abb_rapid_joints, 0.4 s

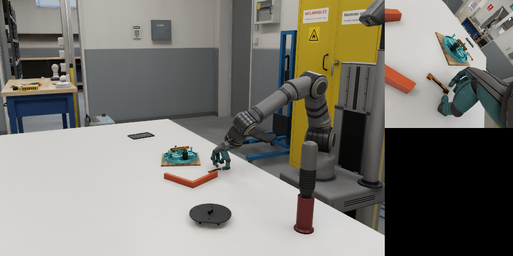R joints -34 23 -28 97 -30 63 99, 502 -20 3, 0 1 -100, 22 -97 -1, 14, tips 14 21 91, 14 58 91, 5 37 62. Torso joints 310. Base. Camera 1077 1048 448, -39 -89 -23, -92 40 -1
MoveAbsJ [-34.0,22.6,-27.9,97.0,-29.6,62.9,98.9], vmax, fine, tool0;
g_MoveTo 13.6;
Set_thumb [13.6,21.2,91.1];
Set_index [14.1,58.1,91.3];
Set_middle [5.3,36.8,62.2];
Set_torso [310.4];
Set_base [0.0,0.0,0.0];

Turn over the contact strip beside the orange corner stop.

MoveAbsJ [-34.3,20.6,-28.1,96.9,-30.0,64.7,98.0], vmax, fine, tool0;
g_MoveTo 14.0;
Set_thumb [13.7,21.1,91.1];
Set_index [13.9,58.0,91.6];
Set_middle [5.3,36.8,62.4];
Set_base [-0.1,-0.3,0.0];
